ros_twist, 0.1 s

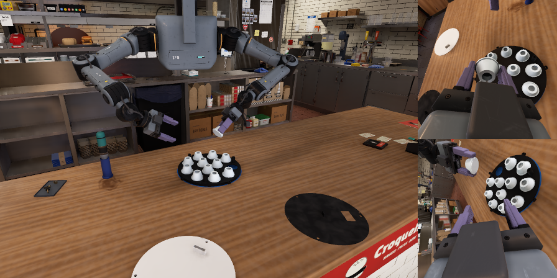R 470 -134 217, -21 83 -52, 72 -23 -66, 72. L 457 72 195, 43 -71 -55, -86 -14 -49, 54. Base. Camera 1487 -199 597, -90 20 -38, 21 98 0

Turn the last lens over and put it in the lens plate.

right_twist: {linear: {x: -0.010, y: -0.103, z: -0.048}, angular: {x: -0.63, y: -0.11, z: -0.21}}
right_gripper: {position: 0.072}
left_twist: {linear: {x: 0.014, y: 0.037, z: -0.069}, angular: {x: 0.53, y: 0.43, z: 0.23}}
left_gripper: {position: 0.038}
cmd_vel: {linear: {x: 0.000, y: 0.000}, angular: {z: 0.00}}
